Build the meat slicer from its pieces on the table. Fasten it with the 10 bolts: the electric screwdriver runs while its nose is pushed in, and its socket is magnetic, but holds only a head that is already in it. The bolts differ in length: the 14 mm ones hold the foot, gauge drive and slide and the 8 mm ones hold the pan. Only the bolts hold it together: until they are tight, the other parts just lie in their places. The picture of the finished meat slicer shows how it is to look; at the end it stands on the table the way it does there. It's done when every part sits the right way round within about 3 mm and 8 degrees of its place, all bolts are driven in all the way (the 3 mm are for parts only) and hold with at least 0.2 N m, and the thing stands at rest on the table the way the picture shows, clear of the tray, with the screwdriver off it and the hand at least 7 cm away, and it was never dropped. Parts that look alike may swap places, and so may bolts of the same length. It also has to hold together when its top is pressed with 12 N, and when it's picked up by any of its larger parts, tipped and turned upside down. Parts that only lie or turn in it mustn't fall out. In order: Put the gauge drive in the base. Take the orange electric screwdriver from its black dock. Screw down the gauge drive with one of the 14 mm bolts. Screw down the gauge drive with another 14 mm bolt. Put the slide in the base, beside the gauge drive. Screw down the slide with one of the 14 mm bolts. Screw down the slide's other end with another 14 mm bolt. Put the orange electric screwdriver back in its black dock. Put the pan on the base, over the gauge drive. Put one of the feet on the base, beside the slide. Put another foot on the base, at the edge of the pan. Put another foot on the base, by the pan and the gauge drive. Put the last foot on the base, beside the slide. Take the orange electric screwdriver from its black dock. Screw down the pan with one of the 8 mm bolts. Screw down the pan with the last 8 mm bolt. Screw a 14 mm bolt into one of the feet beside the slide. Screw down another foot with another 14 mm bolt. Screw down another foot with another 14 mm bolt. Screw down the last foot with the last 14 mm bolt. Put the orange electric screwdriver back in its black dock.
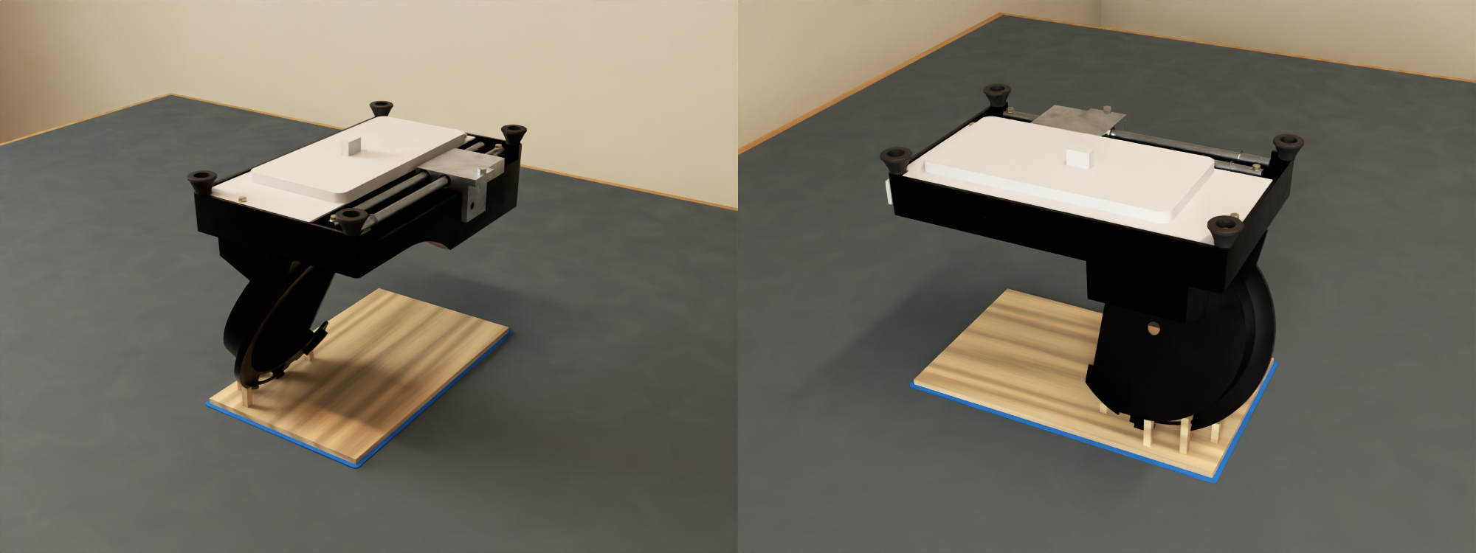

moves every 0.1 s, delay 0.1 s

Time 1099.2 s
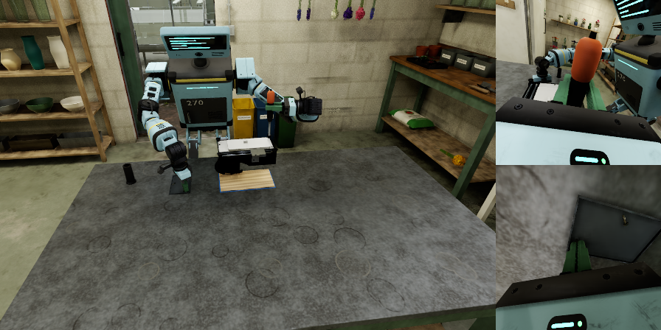C532 R424707519508600504446500584002e377632577 L517620562400500505505501600029e555654627

L500504499
hold
hold
hold
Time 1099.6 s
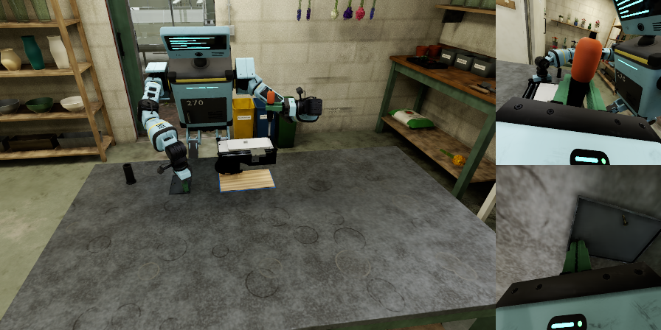C532 R424707519508600504446500584002e377632577 L517620562400499505505501600029e555654627

L500504500
hold
hold
hold
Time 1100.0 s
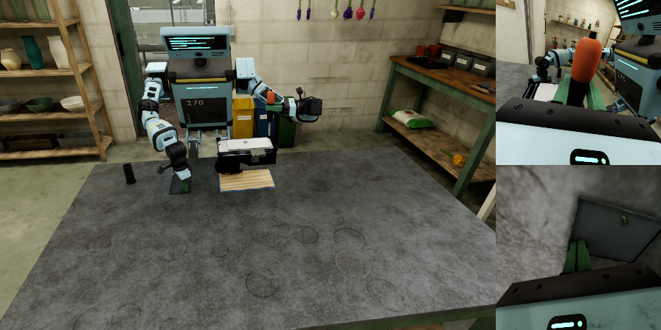C532 R424707519508600504446500584002e377632577 L517620562400499505505501600029e555654627

hold
hold
L500504499
hold
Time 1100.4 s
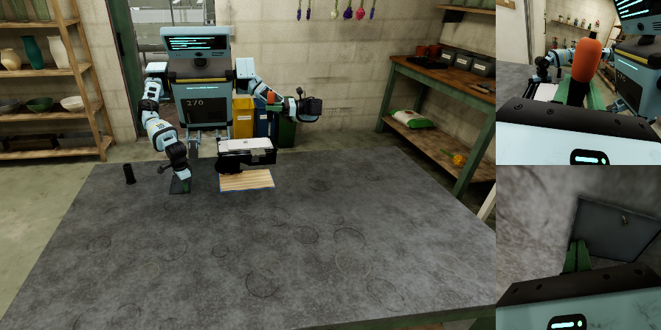C532 R424707519508600504446500584002e377632577 L517620562400499505505501600029e555654627

L500504500
hold
hold
hold
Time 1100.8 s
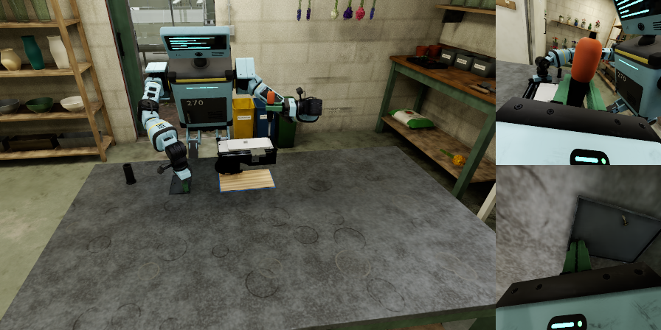C532 R424707519508600504446500584002e377632577 L517620562400499505505501600029e555654627

hold
hold
L499505499
hold
L500504500
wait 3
Le497504498
hold
hold
